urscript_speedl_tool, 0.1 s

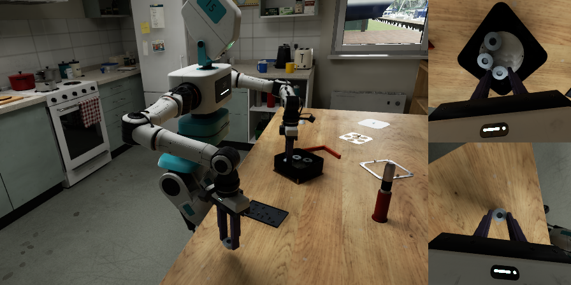R 15 596 677, 0 100 0, -61 1 79, 41. L 303 592 1173, -1 100 0, -12 0 -99, 46. Base. Camera 650, -2 39 92, 100 5 0

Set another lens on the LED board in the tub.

speedl(in_tool([0.004, -0.001, -0.052, 0.00, 0.00, 0.00]), a=5) # right
rq_move(253) # right
speedl(in_tool([0.000, 0.000, 0.000, 0.00, 0.00, 0.00]), a=5) # left
rq_move(164) # left
set_base([0.000, 0.000, 0.00])
